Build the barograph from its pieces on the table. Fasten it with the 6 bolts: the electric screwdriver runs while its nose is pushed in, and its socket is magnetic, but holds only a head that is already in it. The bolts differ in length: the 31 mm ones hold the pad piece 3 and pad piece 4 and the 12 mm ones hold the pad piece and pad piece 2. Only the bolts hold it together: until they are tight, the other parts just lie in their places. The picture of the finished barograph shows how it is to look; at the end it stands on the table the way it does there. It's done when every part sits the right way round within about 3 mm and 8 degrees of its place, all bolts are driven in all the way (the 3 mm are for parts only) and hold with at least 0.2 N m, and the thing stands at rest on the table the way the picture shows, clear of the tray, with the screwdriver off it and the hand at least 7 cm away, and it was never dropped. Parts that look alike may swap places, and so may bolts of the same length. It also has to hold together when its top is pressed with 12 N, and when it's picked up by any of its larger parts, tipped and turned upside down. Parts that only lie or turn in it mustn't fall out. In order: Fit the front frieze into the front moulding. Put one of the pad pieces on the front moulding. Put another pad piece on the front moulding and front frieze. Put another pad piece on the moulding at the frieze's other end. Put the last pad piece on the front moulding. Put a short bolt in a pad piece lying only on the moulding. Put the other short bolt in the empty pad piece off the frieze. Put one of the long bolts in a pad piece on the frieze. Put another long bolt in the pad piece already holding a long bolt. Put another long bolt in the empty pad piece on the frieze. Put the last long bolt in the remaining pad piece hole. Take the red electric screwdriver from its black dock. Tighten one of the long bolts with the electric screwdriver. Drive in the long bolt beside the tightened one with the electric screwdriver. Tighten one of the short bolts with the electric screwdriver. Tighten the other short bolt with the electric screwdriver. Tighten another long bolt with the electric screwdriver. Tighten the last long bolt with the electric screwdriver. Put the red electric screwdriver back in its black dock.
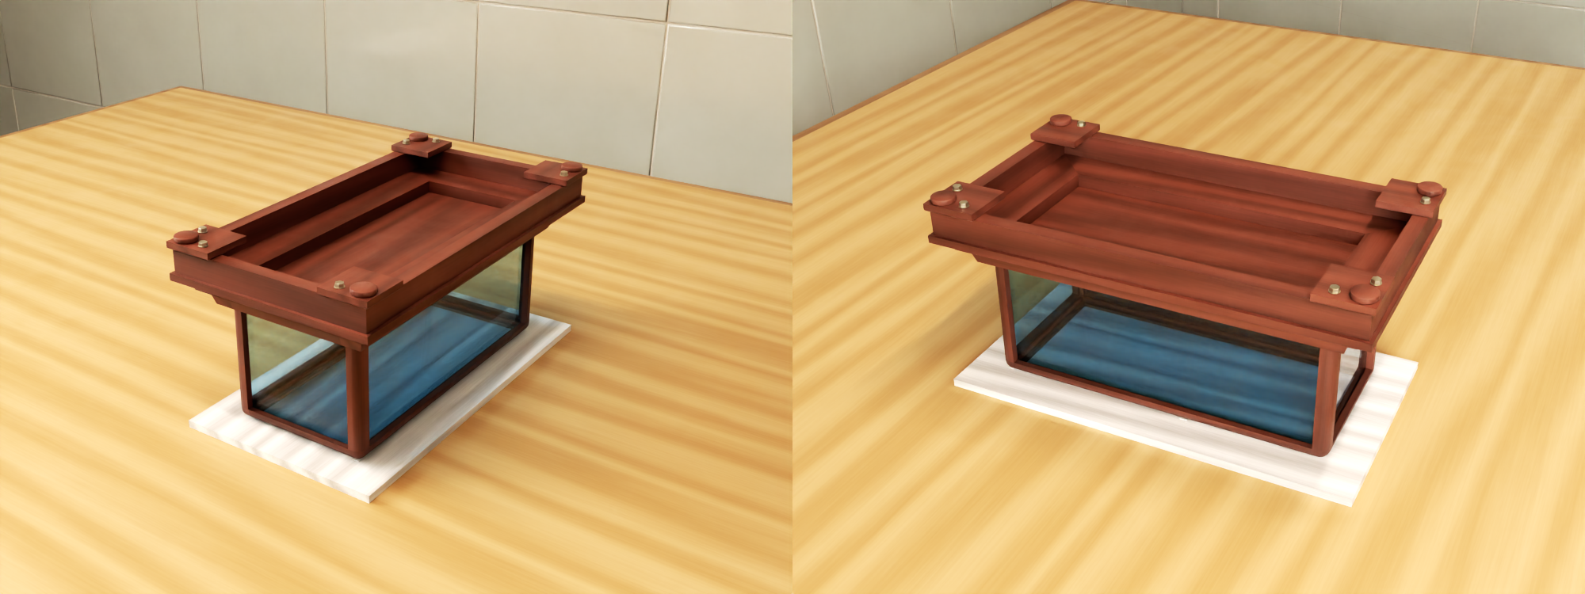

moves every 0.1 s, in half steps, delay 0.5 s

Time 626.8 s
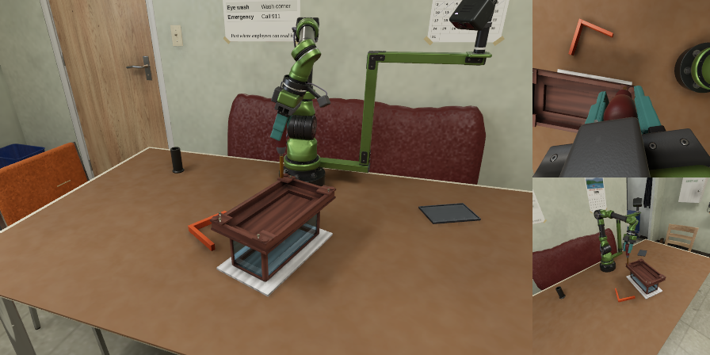C525 R502586496468594510531500595039e529525568

R562474449500476500500
R573480441502470500500
R575484438500470500500
R571486441500472498500
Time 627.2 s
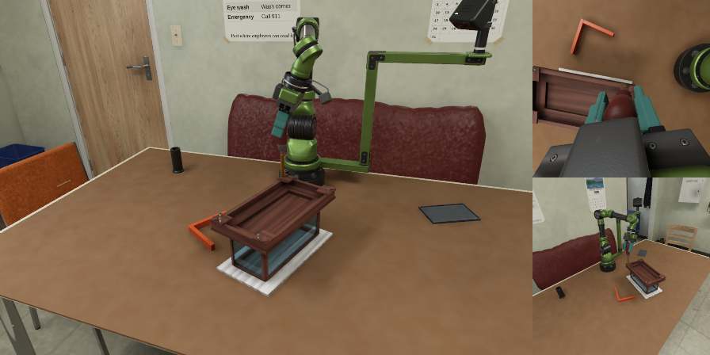C525 R505583494468594509527501596039e529525567

R566488446500474498500
R553496454500480500500
R536510472500486500500
R518514485
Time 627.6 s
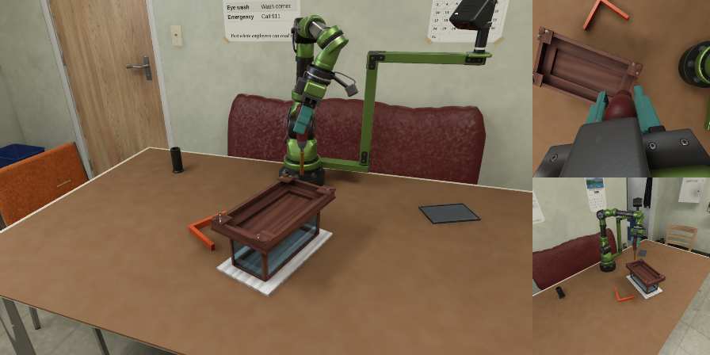C525 R520578482466594502507500600039e527524558

R505508495
hold
hold
hold
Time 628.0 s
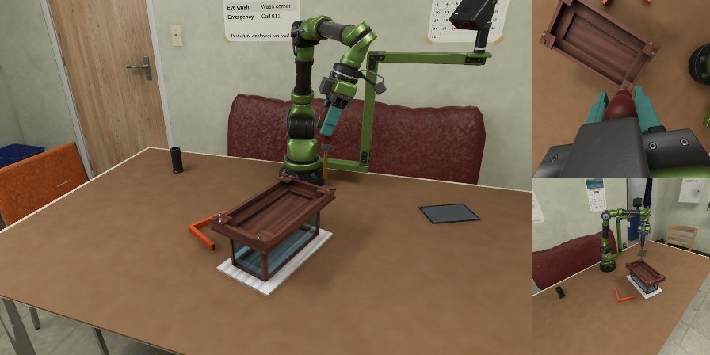C525 R532578473467594498492500600039e526526548

hold
hold
hold
hold
hold
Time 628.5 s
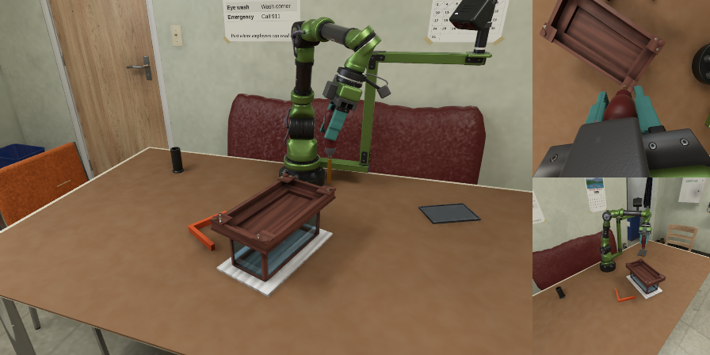C525 R533579472467594497491500600039e526526547

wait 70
R502504500
R502508500498500500500
R502510500
R500510500
R500510500
R500508502
R500506502
R500506502
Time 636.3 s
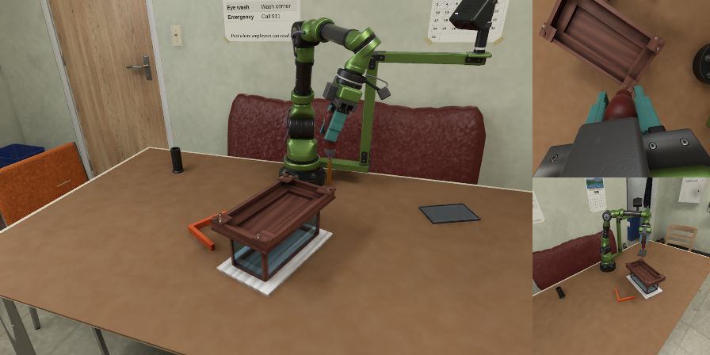C525 R533580472467594496491501600039e526526547

R500506502
R500504500
R500504498
R500506500
